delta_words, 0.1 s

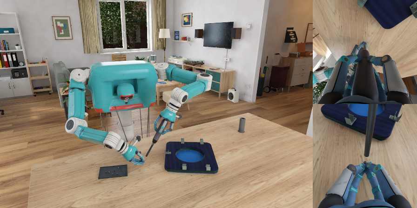R -88 660 998, 66 72 22, -21 46 -86, 0, tips 0 -4 123, 5 0 123, 0 6 123, -6 0 123. L 11 497 1028, -48 86 -15, 88 46 -16, 22, tips 0 18 122, 18 0 122, 0 -18 122, -18 0 122. Base. Camera 703, -1 32 95, 100 2 0

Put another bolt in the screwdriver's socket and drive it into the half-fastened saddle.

R right 0t500522483i469500474m500469474r531500474 L left 3 down 7 tipaway 0 close 15t499470476i459497462m498543456r543497458 B500500500
